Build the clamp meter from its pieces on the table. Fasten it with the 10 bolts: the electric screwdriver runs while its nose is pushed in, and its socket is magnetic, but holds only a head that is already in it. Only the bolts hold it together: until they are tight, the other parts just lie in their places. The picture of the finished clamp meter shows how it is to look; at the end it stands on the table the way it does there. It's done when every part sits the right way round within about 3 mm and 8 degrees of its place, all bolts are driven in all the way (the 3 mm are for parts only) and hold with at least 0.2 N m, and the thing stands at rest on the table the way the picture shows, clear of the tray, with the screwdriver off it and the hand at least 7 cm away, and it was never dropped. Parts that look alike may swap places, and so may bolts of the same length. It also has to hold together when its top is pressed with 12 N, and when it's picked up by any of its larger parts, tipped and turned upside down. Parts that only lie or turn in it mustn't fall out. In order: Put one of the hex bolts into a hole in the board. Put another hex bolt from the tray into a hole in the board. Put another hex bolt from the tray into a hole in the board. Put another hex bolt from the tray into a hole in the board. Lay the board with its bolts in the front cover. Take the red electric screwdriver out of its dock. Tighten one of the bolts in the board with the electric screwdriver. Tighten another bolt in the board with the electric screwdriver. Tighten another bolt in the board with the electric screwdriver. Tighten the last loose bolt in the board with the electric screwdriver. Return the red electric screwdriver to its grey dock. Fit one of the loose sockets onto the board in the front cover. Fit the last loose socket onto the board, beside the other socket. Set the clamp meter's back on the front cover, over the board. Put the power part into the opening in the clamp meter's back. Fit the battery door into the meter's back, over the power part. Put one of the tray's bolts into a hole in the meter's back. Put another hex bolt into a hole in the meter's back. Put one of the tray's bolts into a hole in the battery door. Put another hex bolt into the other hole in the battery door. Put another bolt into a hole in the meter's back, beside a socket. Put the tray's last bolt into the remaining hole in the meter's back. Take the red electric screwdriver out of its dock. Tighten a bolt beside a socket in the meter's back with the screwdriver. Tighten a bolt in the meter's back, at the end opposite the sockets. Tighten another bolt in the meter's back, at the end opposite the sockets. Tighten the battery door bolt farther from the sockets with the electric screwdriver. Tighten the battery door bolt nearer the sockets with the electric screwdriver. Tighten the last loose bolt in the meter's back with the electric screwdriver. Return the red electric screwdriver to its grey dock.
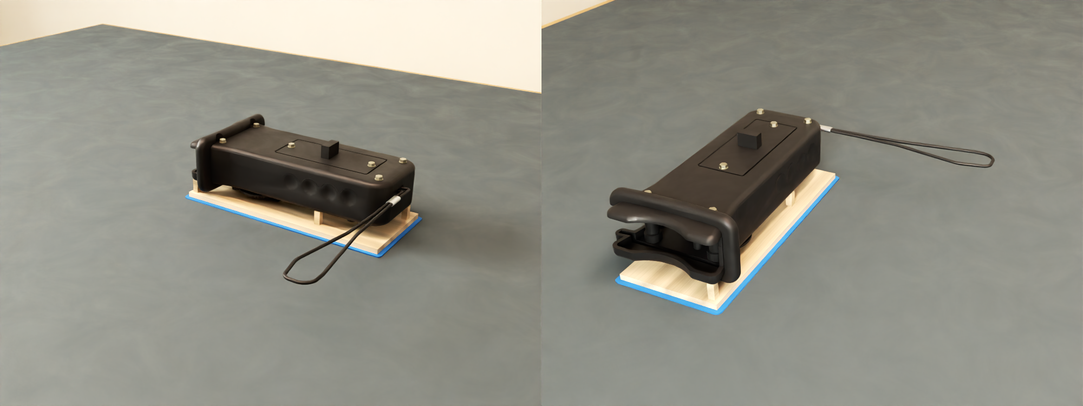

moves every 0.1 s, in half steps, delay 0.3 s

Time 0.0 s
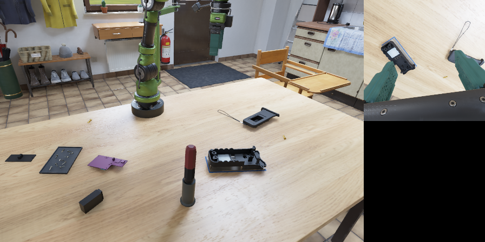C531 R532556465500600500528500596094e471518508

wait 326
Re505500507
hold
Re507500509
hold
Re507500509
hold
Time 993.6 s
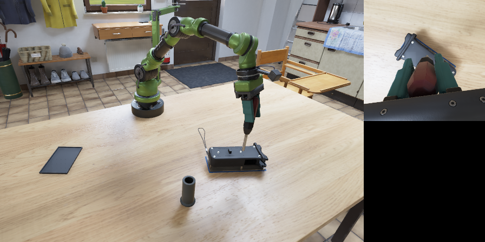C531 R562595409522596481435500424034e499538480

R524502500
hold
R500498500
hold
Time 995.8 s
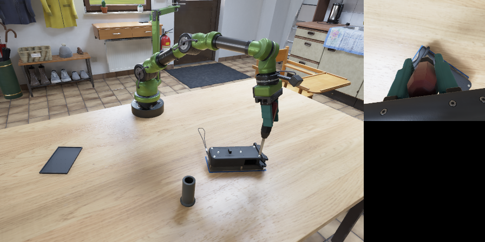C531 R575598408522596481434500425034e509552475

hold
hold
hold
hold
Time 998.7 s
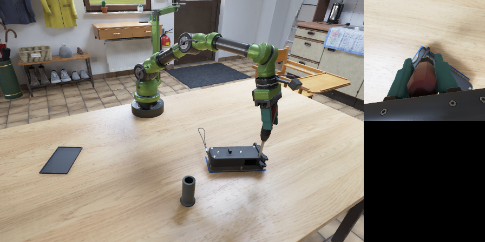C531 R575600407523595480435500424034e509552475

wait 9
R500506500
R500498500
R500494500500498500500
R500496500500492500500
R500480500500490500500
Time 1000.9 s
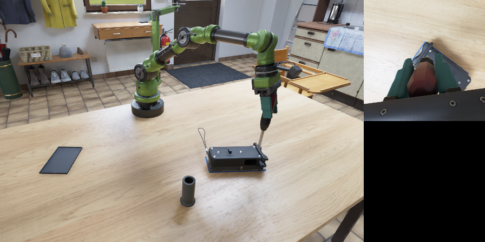C531 R574593413523595481437500423034e507547478

R496502515502502500500
hold
hold
hold
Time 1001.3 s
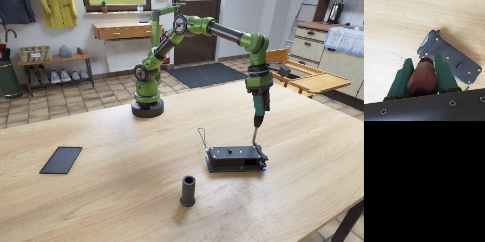C531 R572596423523595481434501424034e504538488

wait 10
R504502497
R511506490498500500500
R511506490
R503504495
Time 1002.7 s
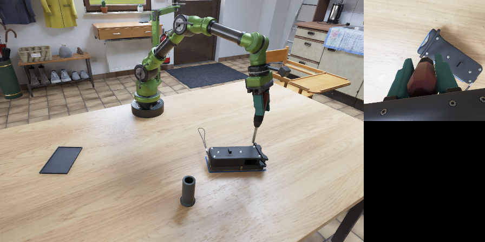C531 R572596423523595481434501425034e504538488

R500504500
R498504502
hold
hold
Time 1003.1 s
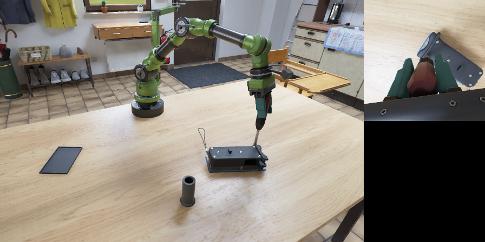C531 R574598421523595480434500425034e505540487

hold
R500500500
hold
hold
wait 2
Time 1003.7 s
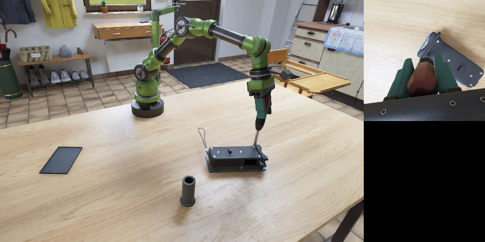C531 R574599421523595480434500425034e505539487

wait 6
R500500500
R498504500
R498506500
R500504500
R500506500
R500508500
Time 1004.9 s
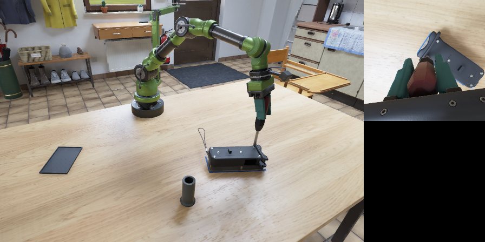C531 R574599421523595480434500425034e505539487

R500510500
R500512500
R500512500
R498512500
hold
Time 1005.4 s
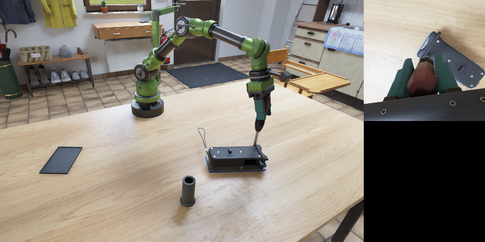C531 R574600421523595480434500425034e505539487

hold
hold
hold
hold
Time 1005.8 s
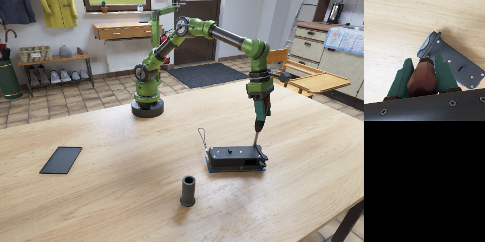C531 R574600421523595480435500424034e505539487

hold
hold
hold
hold
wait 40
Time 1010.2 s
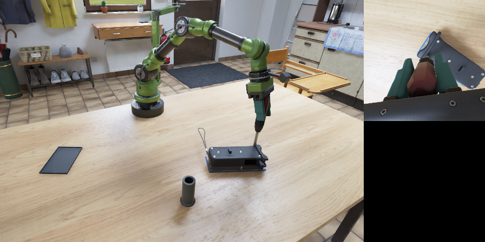C531 R574600421523595480434500425034e505539487

hold
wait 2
R500504500
R500496500
R498494500500498502500
